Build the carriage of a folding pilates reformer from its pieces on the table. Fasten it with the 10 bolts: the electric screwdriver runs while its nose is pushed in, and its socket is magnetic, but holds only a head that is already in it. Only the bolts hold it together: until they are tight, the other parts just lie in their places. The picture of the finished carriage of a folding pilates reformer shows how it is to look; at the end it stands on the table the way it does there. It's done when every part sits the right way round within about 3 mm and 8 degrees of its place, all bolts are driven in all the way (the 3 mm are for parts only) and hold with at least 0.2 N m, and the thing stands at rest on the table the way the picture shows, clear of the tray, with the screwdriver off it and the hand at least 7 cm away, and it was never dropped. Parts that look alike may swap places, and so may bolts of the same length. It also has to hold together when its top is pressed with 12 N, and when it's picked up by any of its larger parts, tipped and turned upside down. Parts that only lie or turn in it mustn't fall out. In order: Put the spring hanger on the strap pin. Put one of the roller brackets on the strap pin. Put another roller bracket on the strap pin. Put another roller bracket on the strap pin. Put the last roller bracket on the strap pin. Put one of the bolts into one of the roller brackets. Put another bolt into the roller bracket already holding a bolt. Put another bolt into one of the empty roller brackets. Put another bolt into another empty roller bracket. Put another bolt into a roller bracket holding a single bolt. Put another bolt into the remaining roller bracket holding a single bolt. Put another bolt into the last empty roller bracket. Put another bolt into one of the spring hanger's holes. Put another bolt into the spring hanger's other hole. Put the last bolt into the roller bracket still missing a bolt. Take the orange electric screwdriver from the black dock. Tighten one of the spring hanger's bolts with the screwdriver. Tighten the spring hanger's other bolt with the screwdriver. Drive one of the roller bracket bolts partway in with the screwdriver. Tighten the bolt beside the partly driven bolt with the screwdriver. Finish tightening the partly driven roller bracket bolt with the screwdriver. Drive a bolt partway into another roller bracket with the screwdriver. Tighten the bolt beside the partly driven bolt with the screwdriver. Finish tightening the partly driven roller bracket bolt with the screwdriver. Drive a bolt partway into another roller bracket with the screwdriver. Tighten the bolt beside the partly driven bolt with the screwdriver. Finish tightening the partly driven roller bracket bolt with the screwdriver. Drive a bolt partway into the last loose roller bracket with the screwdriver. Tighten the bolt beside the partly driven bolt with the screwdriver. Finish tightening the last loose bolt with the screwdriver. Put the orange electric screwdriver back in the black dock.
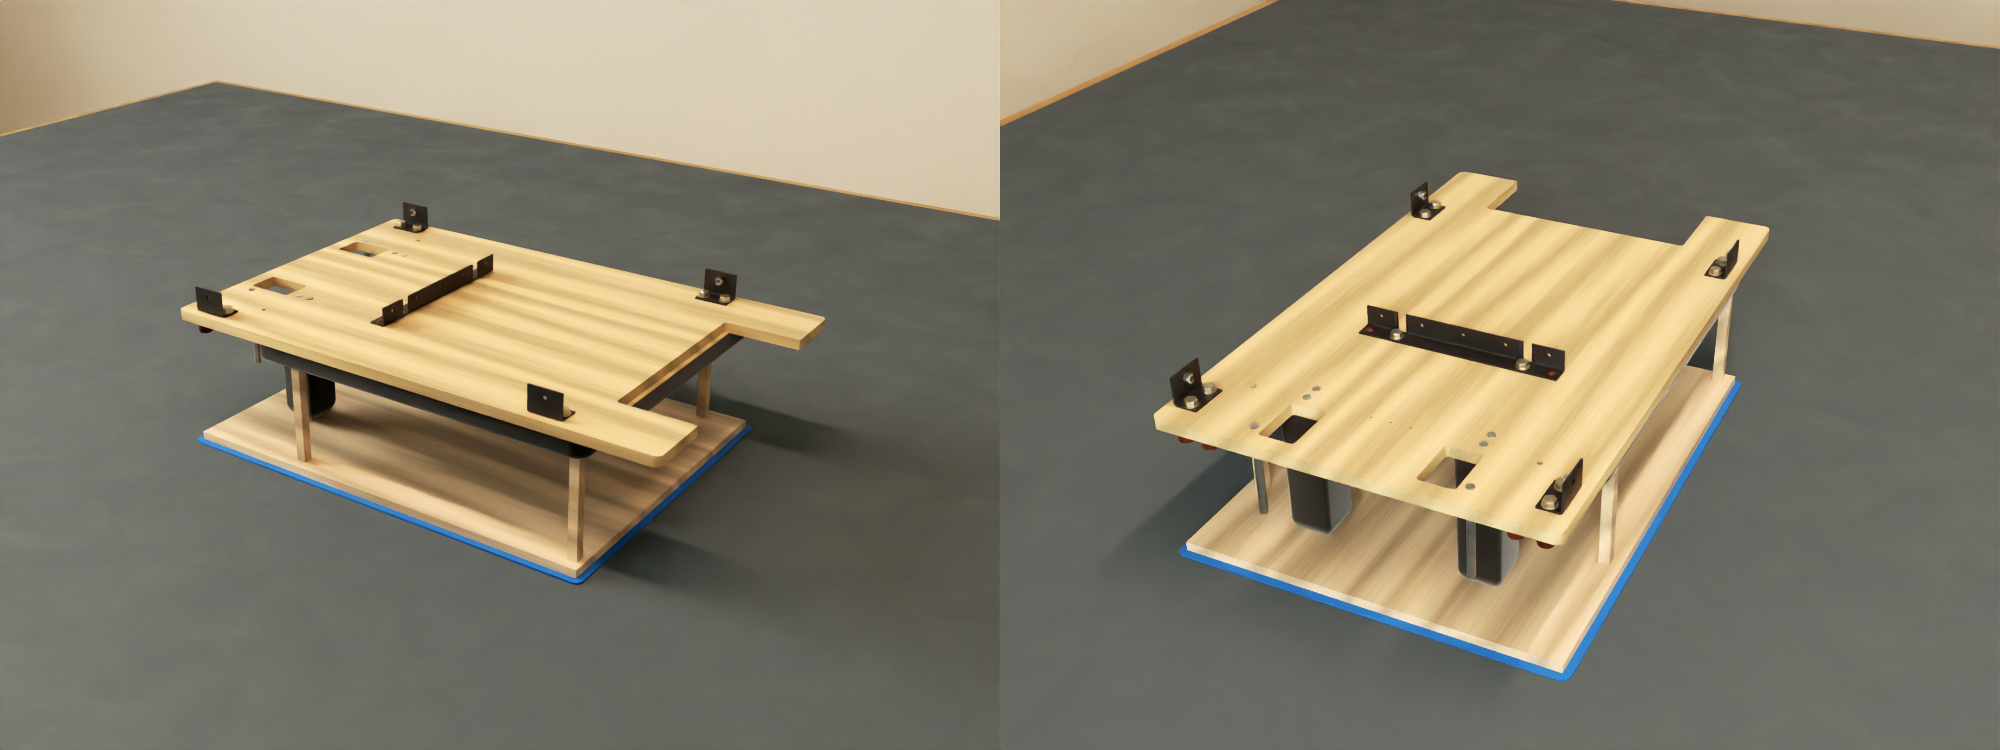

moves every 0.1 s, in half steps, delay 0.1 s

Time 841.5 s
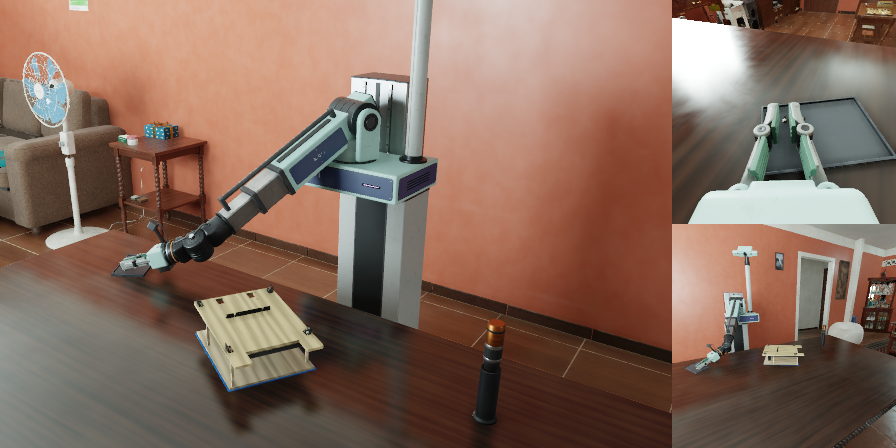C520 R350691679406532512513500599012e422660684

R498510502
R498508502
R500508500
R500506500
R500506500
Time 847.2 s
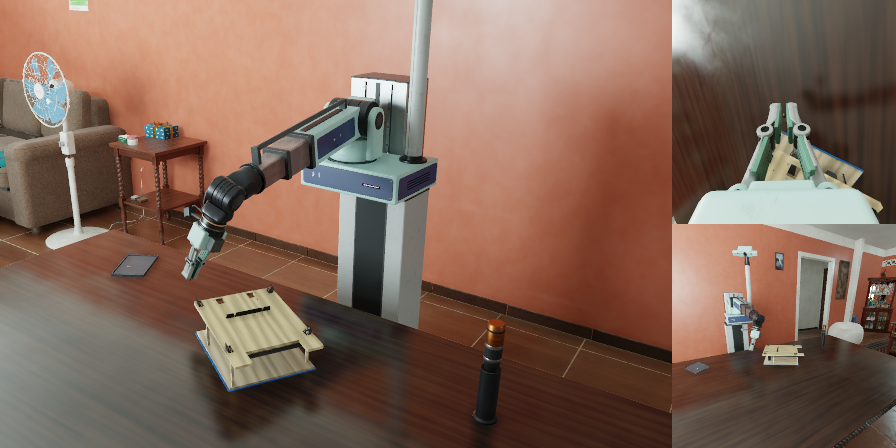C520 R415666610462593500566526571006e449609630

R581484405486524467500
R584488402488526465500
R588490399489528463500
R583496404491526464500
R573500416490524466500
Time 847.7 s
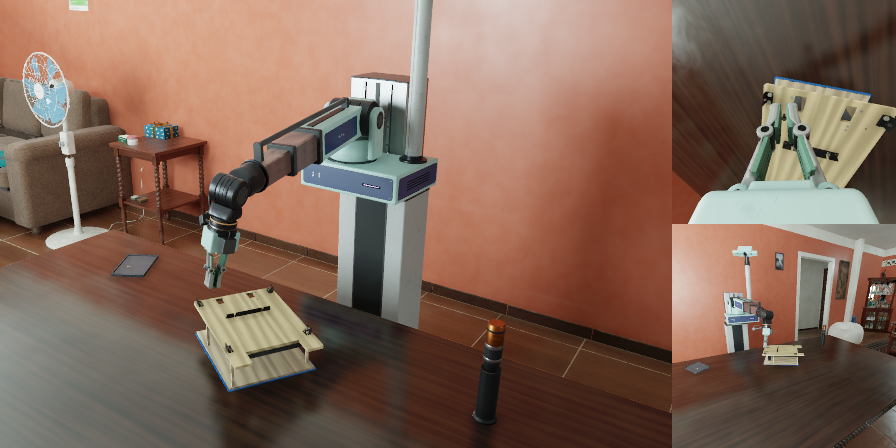C520 R432663591485599497582514556006e452605613

R555502435493520470500
R539504455494516477500
R524504472497510485500
R513504486
hold
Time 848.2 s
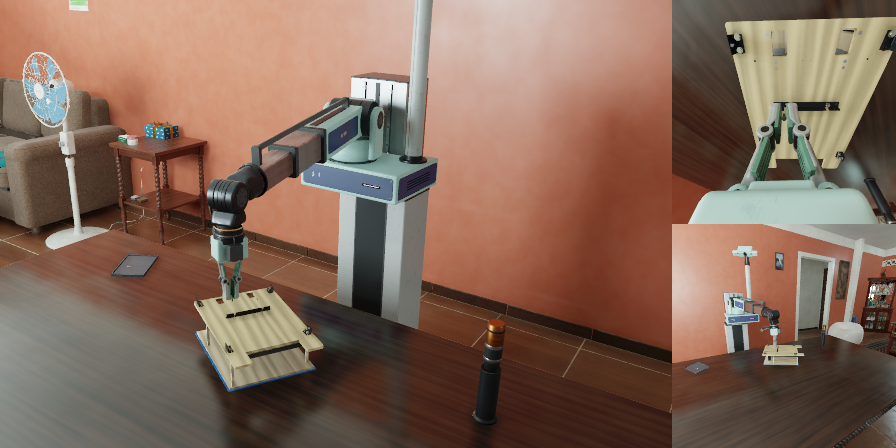C520 R442664581501600494589502546006e451605606

hold
hold
hold
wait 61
R500512500
R498526500500502498500
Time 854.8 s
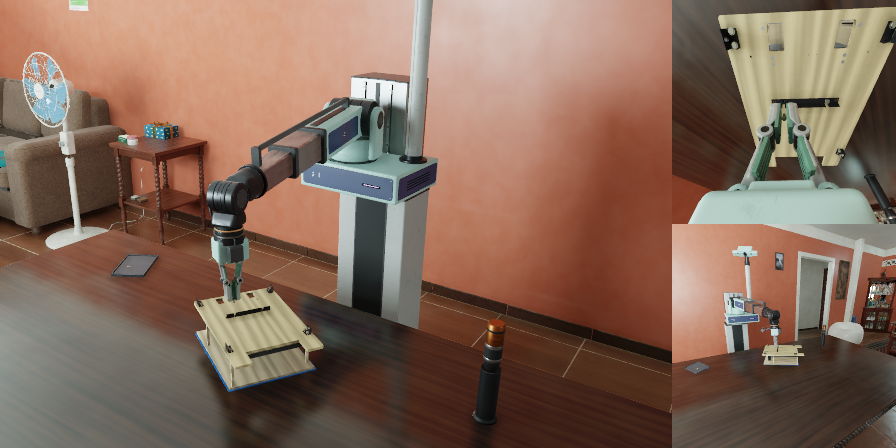C520 R442664580502600493589501545006e451605606

R498536500
R498538498
R500532498
R500524498
hold
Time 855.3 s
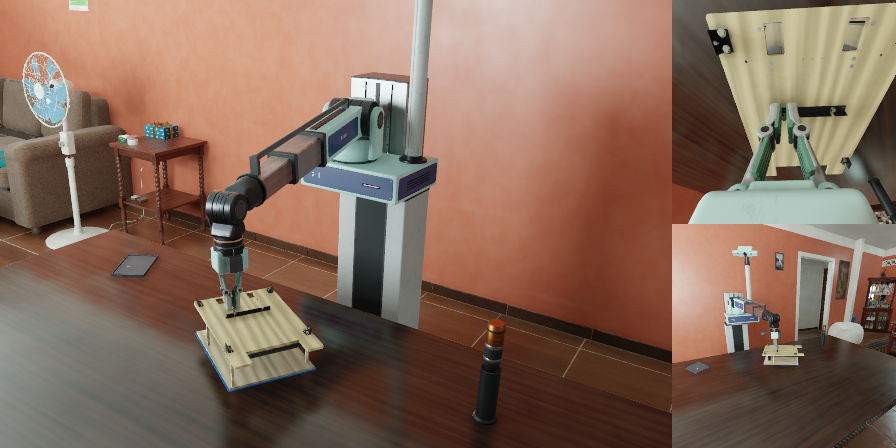C520 R442671580503600494590500545006e451611605

hold
hold
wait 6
R500502500498500502500
hold
R500504502
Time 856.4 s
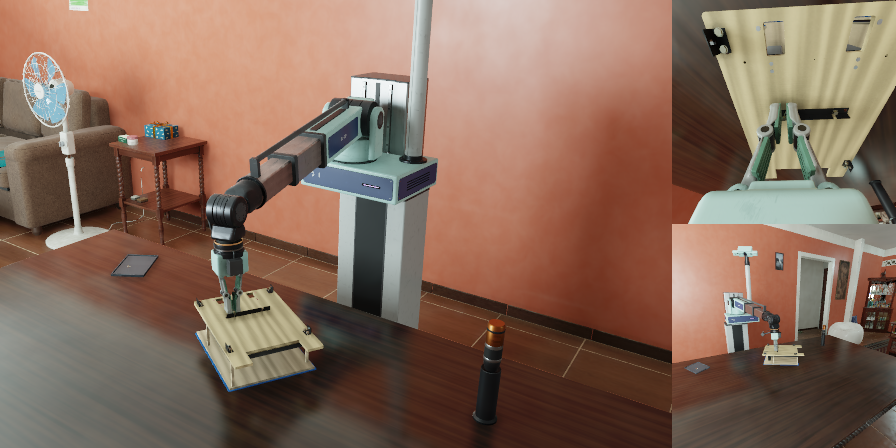C520 R442672580502600493590501545006e451612606

hold
R500504500
R500504500
R500504500
R500504500
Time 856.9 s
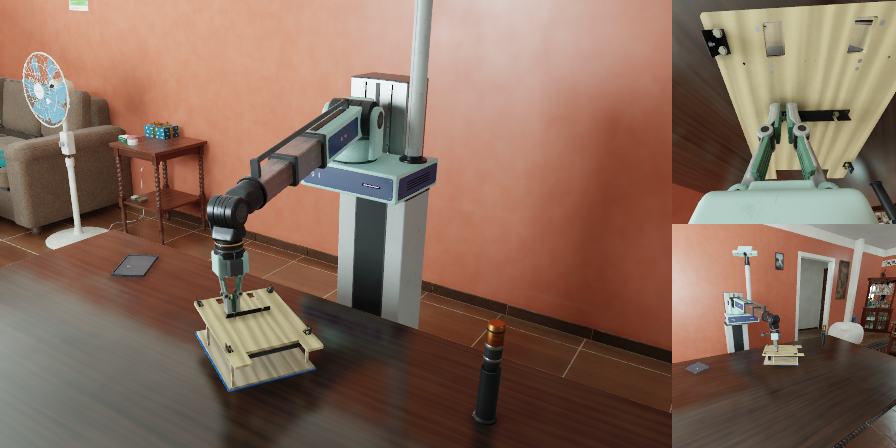C520 R442672580502600493590501545006e451612606

R500504500
R500504500
R500504500
R500504500
R500504500
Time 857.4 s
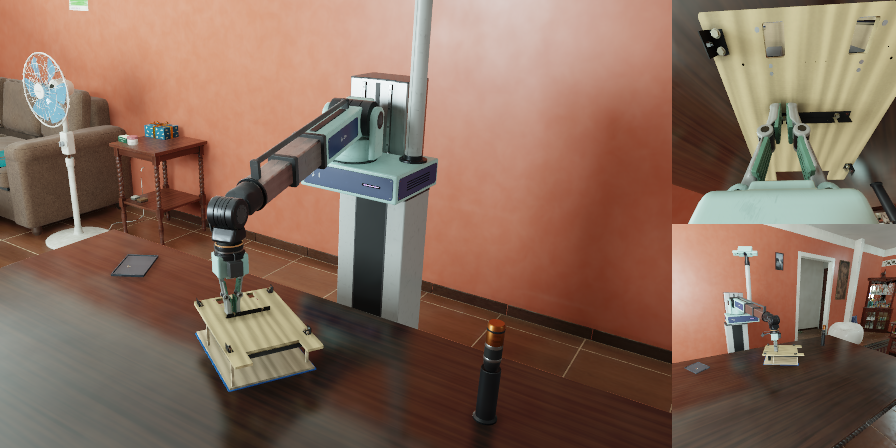C520 R442673580502600493590501545006e451613606

R500504500
R500504500
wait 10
R500504500500500500514
R500504500500500500505
hold
hold
